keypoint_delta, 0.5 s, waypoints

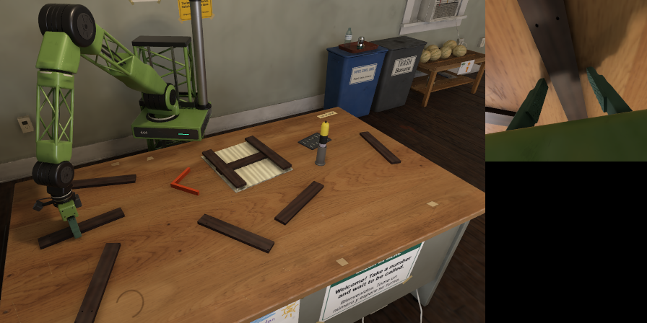R -599 863 864, 0 100 0, -55 0 83, 72. Base. Camera 876, 0 56 83, 100 1 0

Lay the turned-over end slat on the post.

R501503499491501514508501488
